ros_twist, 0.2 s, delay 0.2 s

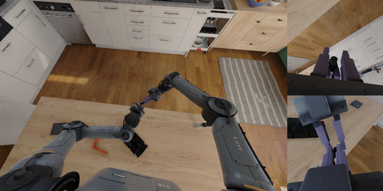R 434 46 190, -58 68 -45, 60 73 33, 9. L 413 74 165, 65 -4 -76, 54 73 43, 28. Base. Head 10 68. Camera 216 10 865, 37 7 -93, 18 -98 0

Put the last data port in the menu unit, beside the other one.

right_twist: {linear: {x: 0.000, y: 0.000, z: 0.000}, angular: {x: 0.00, y: 0.00, z: 0.00}}
right_gripper: {position: 0.000}
left_twist: {linear: {x: -0.006, y: 0.004, z: 0.004}, angular: {x: 0.00, y: 0.00, z: 0.00}}
left_gripper: {position: 0.024}
cmd_vel: {linear: {x: 0.000, y: 0.000}, angular: {z: 0.00}}
head: {pan: 0.00, tilt: 0.00}
